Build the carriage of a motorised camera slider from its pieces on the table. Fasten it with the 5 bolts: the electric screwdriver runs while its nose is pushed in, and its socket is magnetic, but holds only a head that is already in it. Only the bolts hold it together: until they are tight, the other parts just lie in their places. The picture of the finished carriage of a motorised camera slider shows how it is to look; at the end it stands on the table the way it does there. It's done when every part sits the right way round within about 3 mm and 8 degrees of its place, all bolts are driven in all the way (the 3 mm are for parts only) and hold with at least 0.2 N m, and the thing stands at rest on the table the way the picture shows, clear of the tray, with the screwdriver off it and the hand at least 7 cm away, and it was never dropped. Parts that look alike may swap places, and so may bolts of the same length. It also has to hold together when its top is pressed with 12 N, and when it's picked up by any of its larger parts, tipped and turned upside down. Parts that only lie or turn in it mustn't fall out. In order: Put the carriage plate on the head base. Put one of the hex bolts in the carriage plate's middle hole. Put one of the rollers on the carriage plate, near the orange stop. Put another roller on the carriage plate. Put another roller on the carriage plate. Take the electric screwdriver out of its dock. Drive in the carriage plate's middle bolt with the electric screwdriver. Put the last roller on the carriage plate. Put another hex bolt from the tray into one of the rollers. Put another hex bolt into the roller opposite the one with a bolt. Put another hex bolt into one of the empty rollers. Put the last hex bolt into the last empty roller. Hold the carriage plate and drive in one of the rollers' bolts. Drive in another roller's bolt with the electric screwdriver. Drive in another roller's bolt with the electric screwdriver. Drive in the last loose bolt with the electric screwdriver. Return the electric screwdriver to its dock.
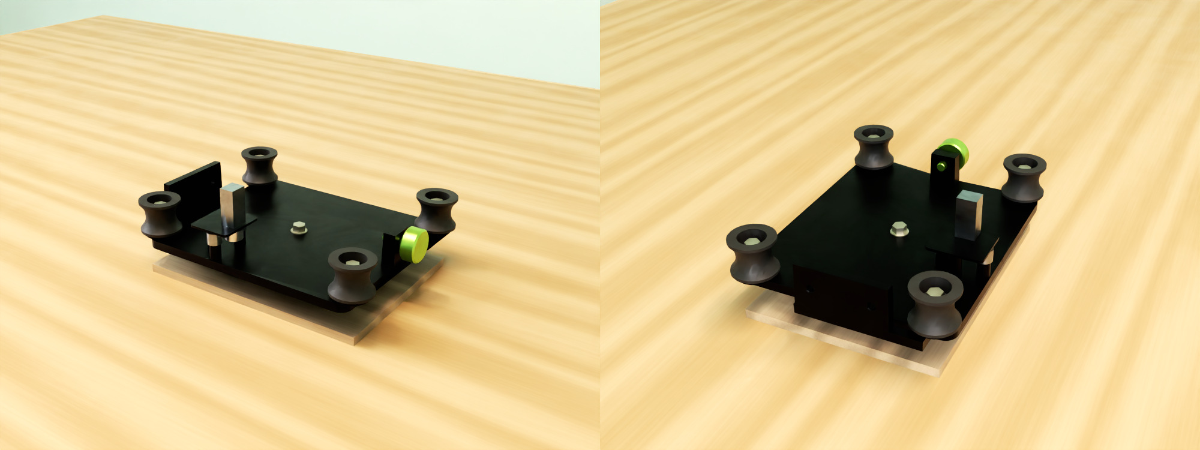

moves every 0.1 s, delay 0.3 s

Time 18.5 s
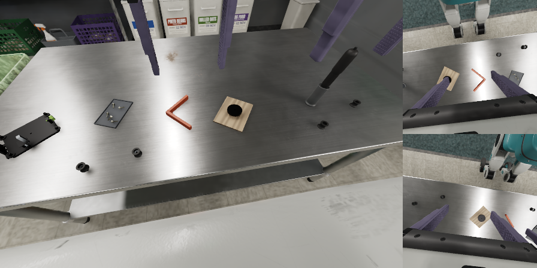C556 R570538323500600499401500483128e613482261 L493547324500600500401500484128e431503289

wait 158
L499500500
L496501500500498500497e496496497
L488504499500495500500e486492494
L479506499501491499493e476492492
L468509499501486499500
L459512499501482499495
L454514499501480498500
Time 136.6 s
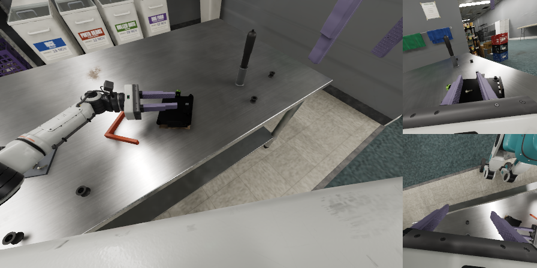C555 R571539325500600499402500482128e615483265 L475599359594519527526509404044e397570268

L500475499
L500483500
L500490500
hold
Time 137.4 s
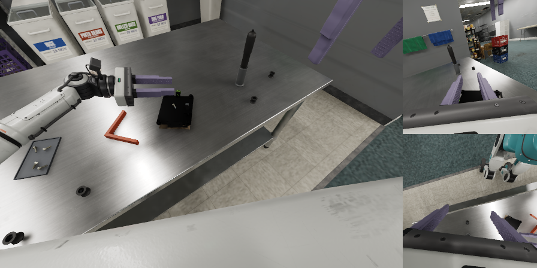C555 R571540325500600499402500482128e615483265 L475584359594519527526510404044e392563268

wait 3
R501500500 L501500500 B500500496
R505500497500501500500 L507500501500501500500 B500500482
R514500491500504500500 L519500503500504500500 B500500465
R521500486500506500500 L529499505500506500500 B500500456
R518500487500505500500 L525499504500505501500 B500500459
R505500496500501500500 L507500501500501501500 B500500473
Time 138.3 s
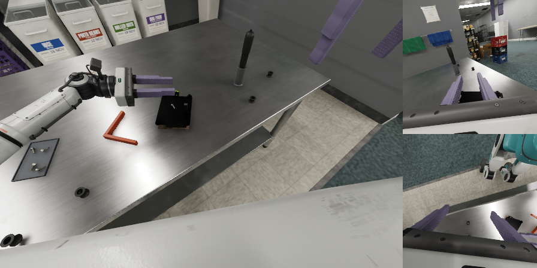C555 R573540324501600499401501483128e616483263 L478584359595518526524509403044e394564270

R490500506500497500500 L485501498500497500500
R480500513499495499500 L472501497500494499500
R481500512499495499500 L474500497500495500500
R489500507500497500500 L486499497500497500500
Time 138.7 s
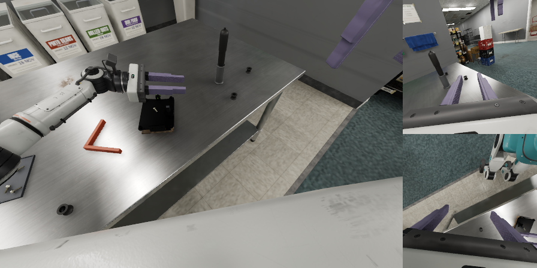C556 R577539318500600500401500489128e618486257 L484583359596519519517510402044e398562275

R497500503 L496499498
R499500501 L499500499
hold
hold
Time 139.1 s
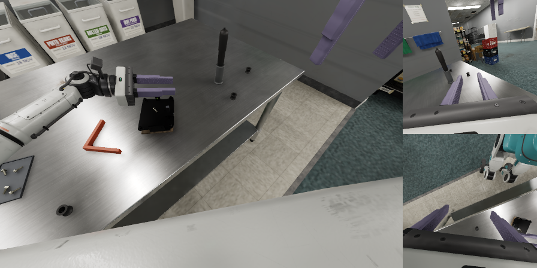C556 R570539323501600498402501483128e613482262 L474583358595519526525509404044e391563268

hold
hold
hold
hold
hold
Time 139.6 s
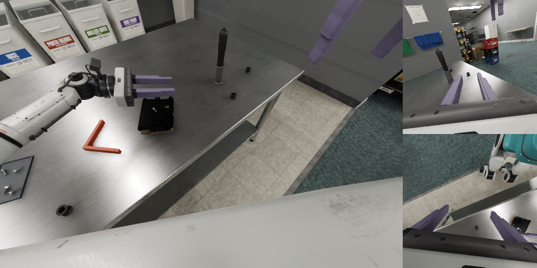C556 R569539323500600499402500482128e613482263 L474583357595519526525509404044e391563267

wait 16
L499500500499500500500
L499501500497499501503
L497503501491497503500
L495505501484495506497
L492507502477492509500
L491509501472490511495
L489509501470488511500
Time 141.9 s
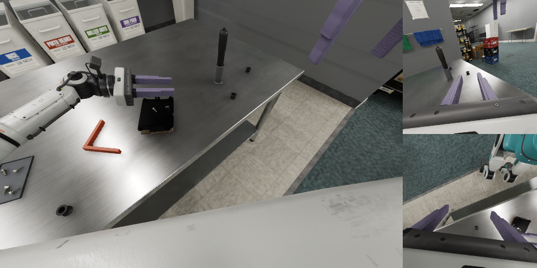C556 R569539323500600499402500482128e613482262 L473584358593524527528501404044e389559268

L488509501470487512491
L488509501471484513500
L488509501472482513500
L487509500474480513500
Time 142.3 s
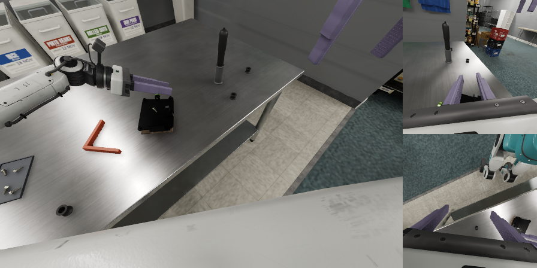C556 R569539323500600499402500482128e613482263 L469587358585546526542472414039e387549270

L487508500475479513497
L487508501476478514507
L487508501478476514500e522469514
L487507501480475515500
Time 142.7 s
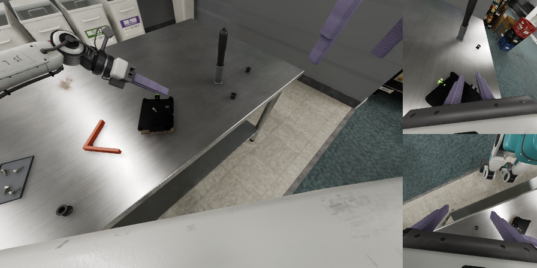C556 R569539323501600499402500482128e613482263 L464592359568570522568452445037e389535275

L486506500482474515496
L486506500484472516500
L486506500486472516494
L487506500488472516504
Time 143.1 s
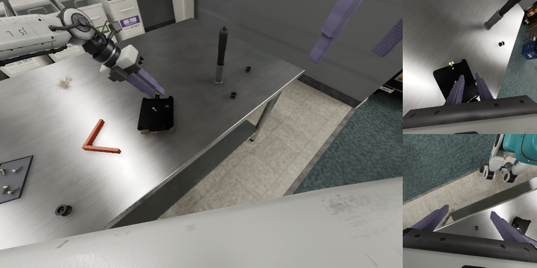C556 R569538323501600499402500482128e613482262 L457595359541590514591459495034e401519282

L487507500490473516500
L488510500492477514500
L491513500494482511500
L495514500496489507500
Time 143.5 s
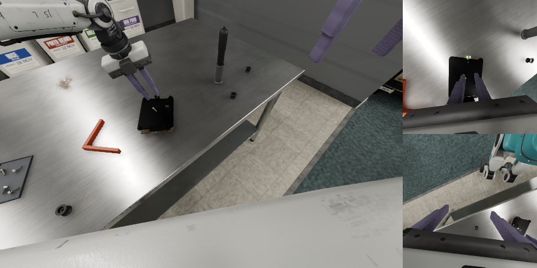C556 R569538323501600499402500482128e613482262 L450598359515599506590484541028e414514287

L498512500498495503500
L499509500500499501503e499508502
L500504500
L500502500500500500496
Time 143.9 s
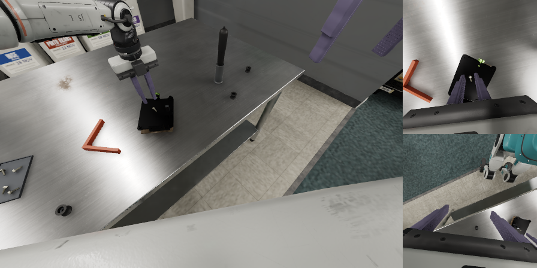C556 R569538323501600499402500482128e613482262 L447602359501600500580500560028e422516290

hold
hold
hold
hold
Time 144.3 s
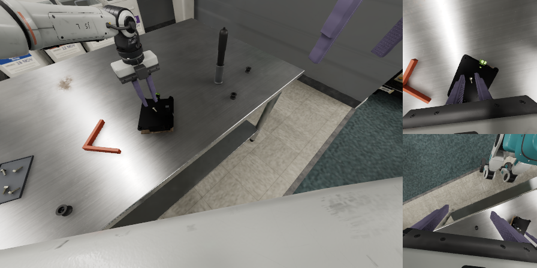C556 R569538323500600499402500482128e613482262 L447605359500600500579500561031e421519290

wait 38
L500500500500500500497
L500501500
L500504500500500500492
L500509500
L500512500
L500512501
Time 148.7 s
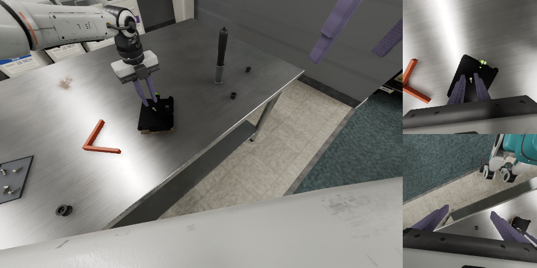C556 R569538323500600499402500482128e613482262 L447605359500600500579500561027e421519290

L500510501
L500506500
L500503500
L500502500
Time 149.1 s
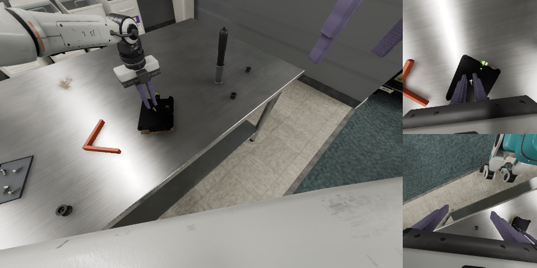C556 R569538323500600499402500482128e613482262 L447610359500600499579501561019e422522291

hold
hold
hold
hold
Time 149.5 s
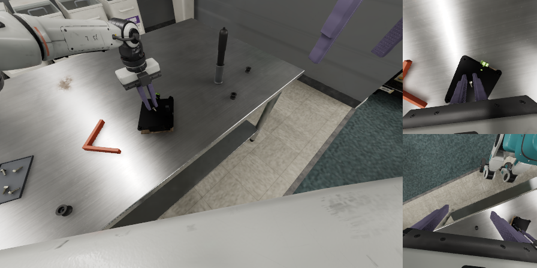C556 R569538323500600499402500482128e613482262 L447612359500600500579500561019e422523291

hold
hold
hold
hold
hold
hold
L500500500500500500481
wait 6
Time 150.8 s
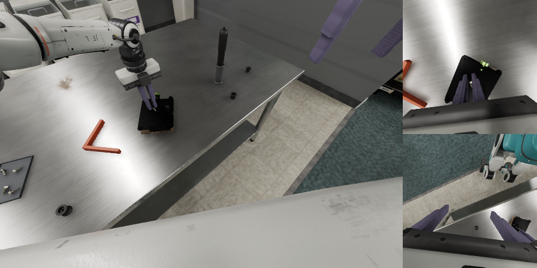C556 R569538323500600499402500482128e613482262 L447612359500600500579500561007e422523291

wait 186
L500498500
L500494500501501500500
L501489499502503499500
L501487499504507495500
L502487500507513491500
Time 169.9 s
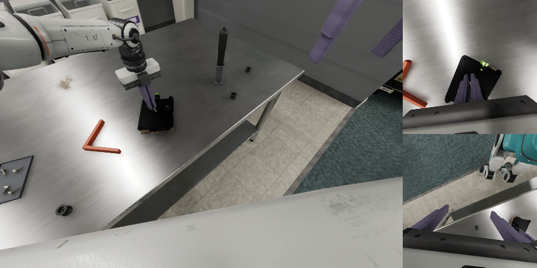C556 R569538323500600499402500482128e613482262 L447611359500600500579500561007e422523291

L503491499511519488500
L504495498515524486500
L505498497517526485500
L505498498519526486500
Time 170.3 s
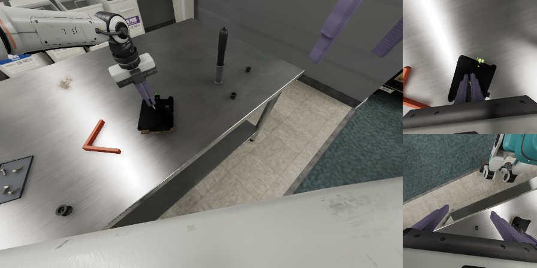C556 R569538323500600499402500482128e613482262 L448606359509599508587488548007e414518288

L505497498521525487500
L505497497523524487500
L505497497524523488500
L504497497526522490500
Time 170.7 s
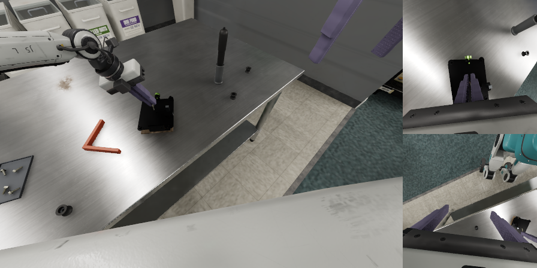C556 R569538323500600499402500482128e613482262 L450605358535590525592462506007e395521278

L504496496528520491500
L504495496530518492500
L503495496531516493500
L502495496532515494500
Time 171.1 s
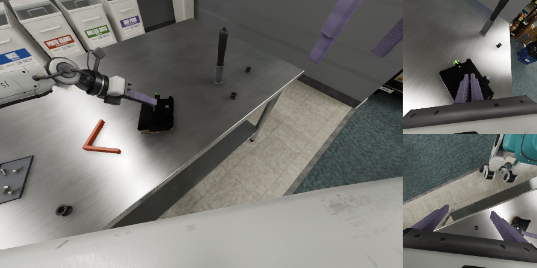C556 R569538323500600499402500482128e613482262 L453603357559570540580455459007e381535266

L502495496532513494500
L502496496531510494500
L501499496525507495500
L501502497517505497500
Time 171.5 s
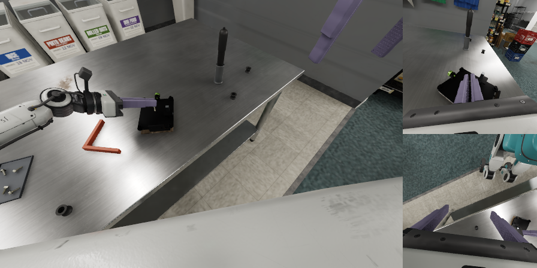C556 R569538323500600499402500482128e613482262 L454600355575542550563476426007e376553254

L502502498510503499500
L502502499
hold
hold
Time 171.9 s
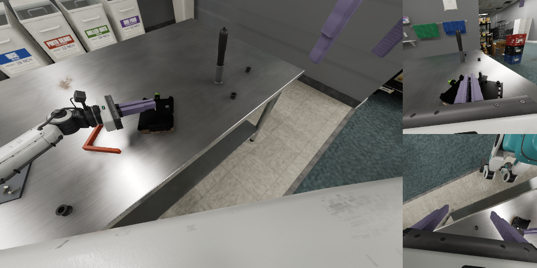C556 R569538323500600499402500482128e613482262 L454600353582521553554499416007e379570246

hold
hold
L500500500501500500500
hold
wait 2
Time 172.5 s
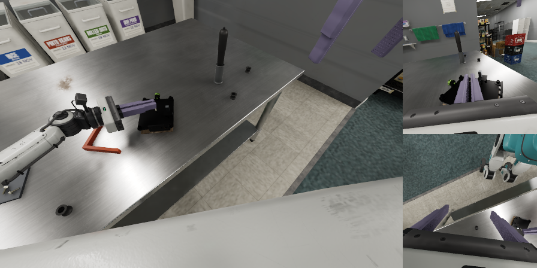C556 R569538323500600499402500482128e613482262 L454600353582520553554501416007e380571246

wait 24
L500501500
hold
L501503500
L501505500
L500506500
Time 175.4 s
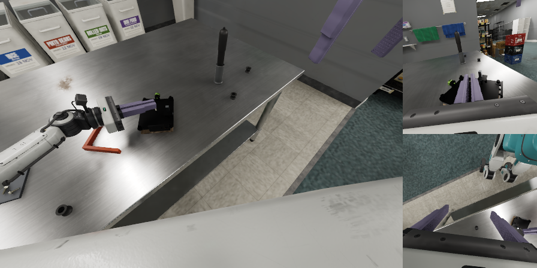C556 R569538323500600499402500482128e613482262 L454600353582520553554501416007e380571246

L500506500
L500505500
L500504500
L500503500
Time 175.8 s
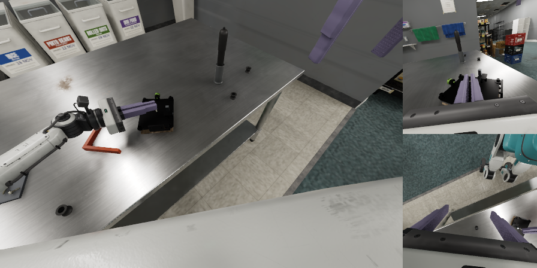C556 R569538323500600499402500482128e613482262 L455602353582519553554501416007e381572246

L501503500
L501503500
hold
L501504500
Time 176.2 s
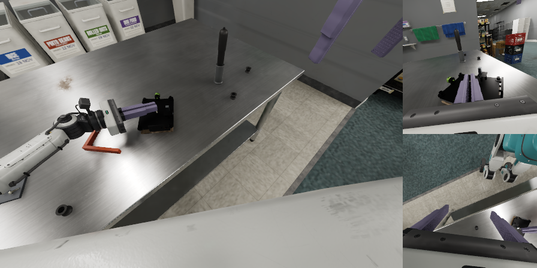C556 R569538323500600499402500482128e613482262 L454603353582519553554501416007e382573246

hold
L501504500499500500500
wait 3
L501501500
hold
L501500500
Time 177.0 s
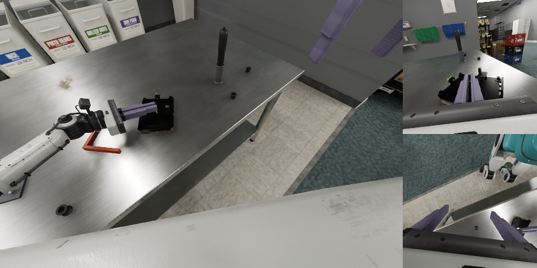C556 R569538323500600499402500482128e613482263 L454604353582519553554501416007e382574246

L501502500
hold
L501503500
hold
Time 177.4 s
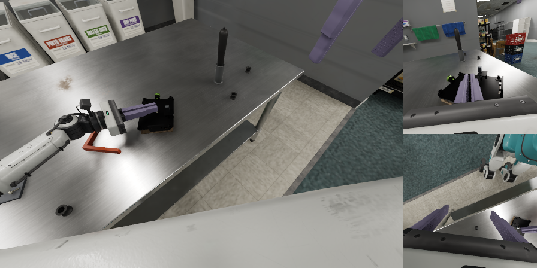C556 R569538323500600499402500482128e613482262 L454604353582520553554501416007e382574246

L500502500
L500502500
L501503500
L501503500
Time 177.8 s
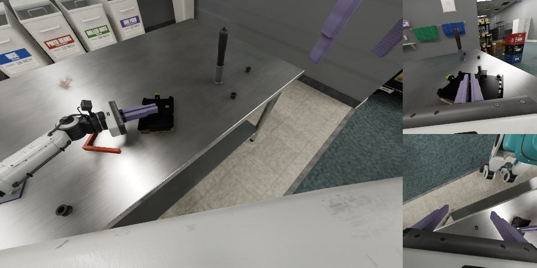C556 R569538323500600499402500482128e613482262 L455605353582519553554501416007e382574246

hold
hold
hold
L500503500
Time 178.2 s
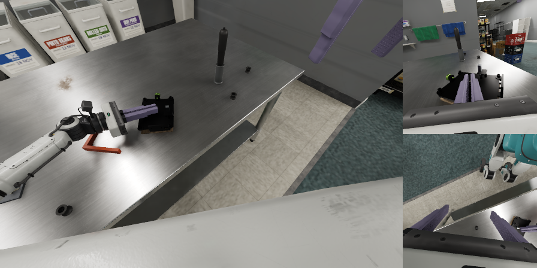C556 R569538323500600499402500482128e613482263 L455606353583519553554501416007e383575246

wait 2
L500504500
hold
L500503499
L500503500
L500504500
L500504501
hold
L501503500
L501503499
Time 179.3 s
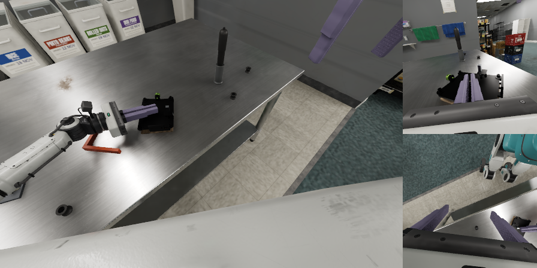C556 R569538323500600499402500482128e613482263 L454606353583519553554501416007e383575246

hold
hold
L500504499
hold
L502503499499499500500
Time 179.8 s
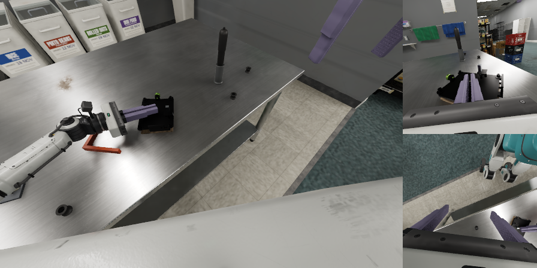C556 R569538323500600499402500482128e613482263 L454606353582519553554501416007e383575246

hold
L502504498
hold
hold
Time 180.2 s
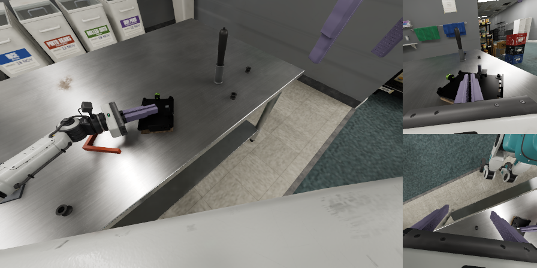C556 R569538323500600499402500482128e613482263 L454606353582519554555501417007e383575246

L501503499
L501503499499500501500
L500503499499499501500
L500504499500499500500
L499503499500499500500
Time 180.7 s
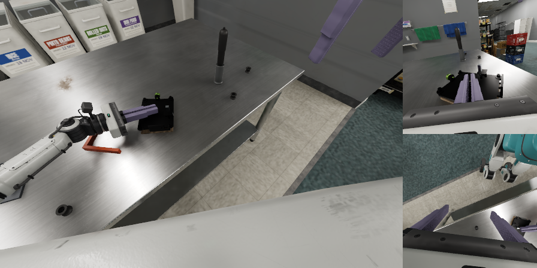C556 R569538323500600499402500482128e613482263 L454606353582519554555501417007e383575245

L500504500
hold
L500503500499499501500
L499503500
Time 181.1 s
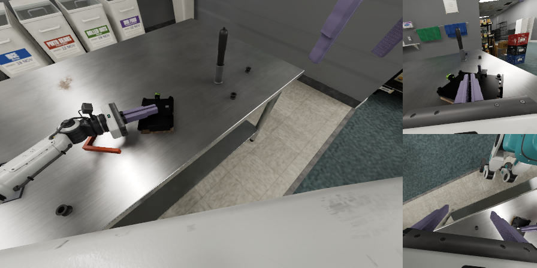C556 R569538323500600499402500482128e613482263 L454606353581518556557501418007e382576244

hold
hold
L498504501
L497504501
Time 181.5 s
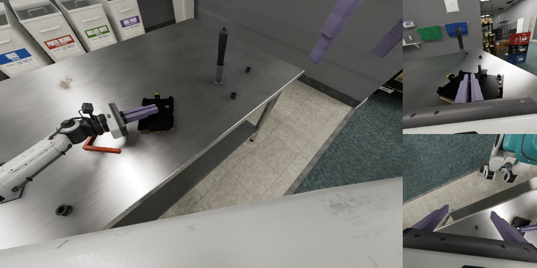C556 R569538323500600499402500482128e613482263 L454606353580519557557501418007e382575244

L497504502
L497503503
L497503504
L497504505
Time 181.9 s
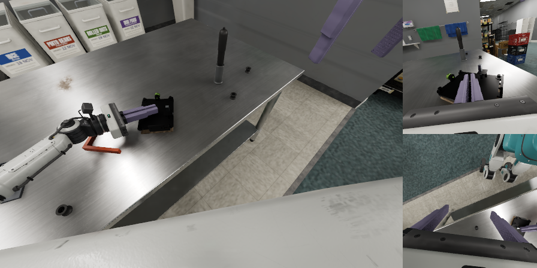C556 R569538323500600499402500482128e613482263 L454606353581519556557500418007e382575244

L497504505500498501500
L498503505
L498503504500499501500
L498503502501501501500
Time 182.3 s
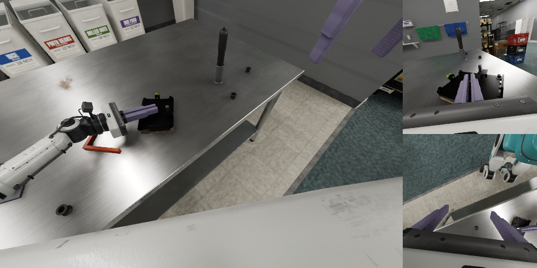C556 R569538323500600499402500482128e613482263 L454606354581519555556500417007e382575245

L499503500
L499503499500501501500
L499503498500502501500
hold
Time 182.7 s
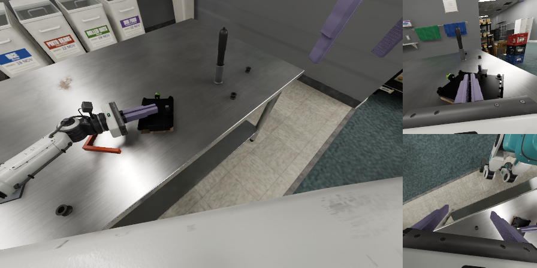C556 R569538323500600499402500482128e613482263 L454606354582519555556500417007e383575246

L499503498499501500500
L500503499
hold
L500504498499500501500
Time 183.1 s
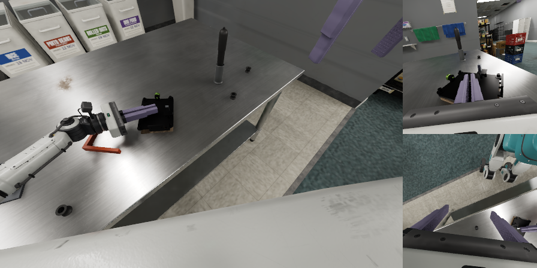C556 R569538323500600499402500482128e613482262 L454606353582518554554501416007e383575246

L501504498
hold
L502504497
L503503496
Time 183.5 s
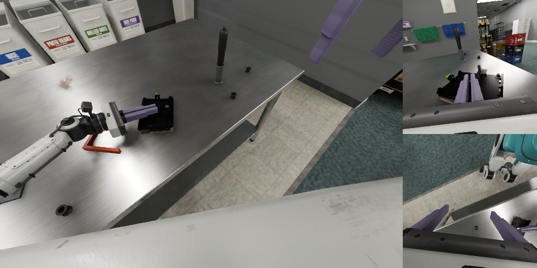C556 R569538323500600499402500482128e613482262 L454606353582518554554501416007e383575246

hold
L502504496
L502504495
hold
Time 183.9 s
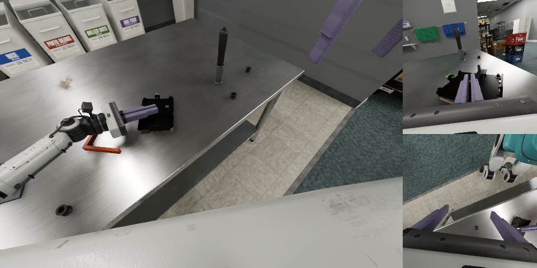C556 R569538323500600499402500482128e613482262 L455606353582519554555501416007e383575245

L502504495
L501503496499501500500
L500502497499499500500
L500500499499498500500
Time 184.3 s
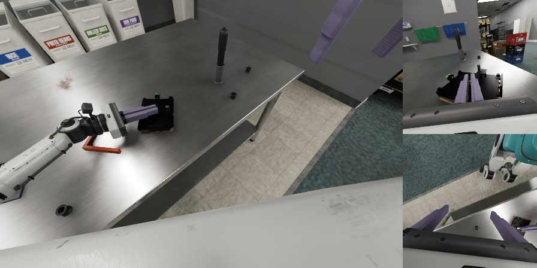C556 R569538323500600499402500482128e613482262 L455606353582518554555502416007e383576245

L499500500499498501500
L499501501499498500500
L499502501499498500500
L499503501500498500500
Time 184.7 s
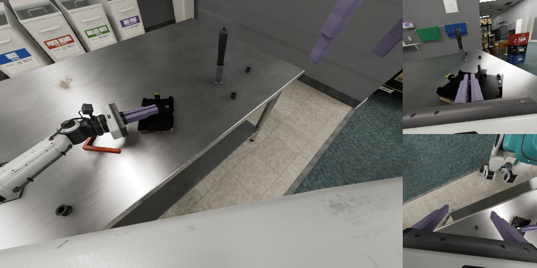C556 R569538323500600499402500482128e613482262 L455606353581518556557501418007e382576244

hold
hold
hold
hold
